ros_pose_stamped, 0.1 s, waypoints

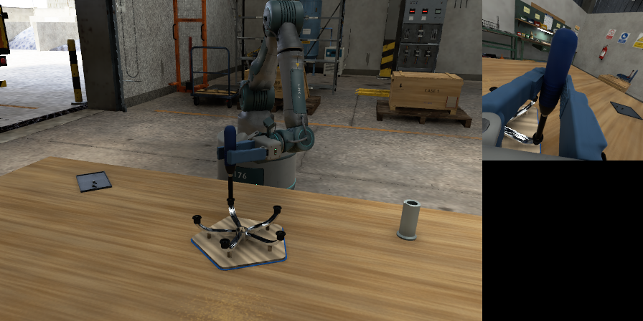R 627 79 952, 76 -65 0, -65 -76 -1, 28. Base. Camera 1503 407 1265, -90 -28 -34, -31 95 1
pose: {position: {x: 0.6271, y: 0.0791, z: 0.9515}, orientation: {x: 0.664, y: -0.247, z: 0.663, w: 0.241}}
gripper: {position: 0.0279}
base: {forward: 0.0000, left: 0.0000, turn_left: 0.000}

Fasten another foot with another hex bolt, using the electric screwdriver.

pose: {position: {x: 0.6271, y: 0.0793, z: 0.9499}, orientation: {x: 0.663, y: -0.248, z: 0.664, w: 0.240}}
gripper: {position: 0.0000}
base: {forward: -0.0008, left: 0.0000, turn_left: 0.000}
